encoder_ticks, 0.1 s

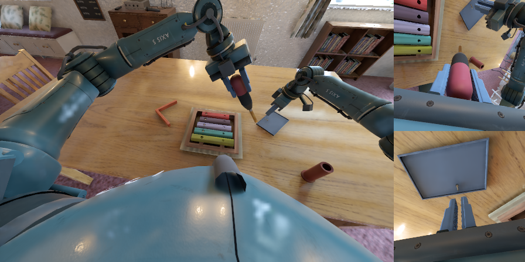R joints 73 35 -78 60 -96 74 148, 612 -251 56, 13 19 -97, -82 58 0, 8. L joints 84 20 -69 88 -80 78 -114, 466 -59 256, -6 -57 -82, 0 -82 57, 35. Torso joints 344. Base. Camera 103 13 504, 59 11 -80, 18 -98 0
2883,2449,1162,2730,958,2893,3731,8,3001,2270,1261,3055,1137,2930,755,35,344,0,0,2048

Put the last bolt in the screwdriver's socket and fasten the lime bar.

2864,2443,1158,2719,948,2867,3749,9,3001,2271,1262,3056,1138,2930,755,0,344,0,0,2048
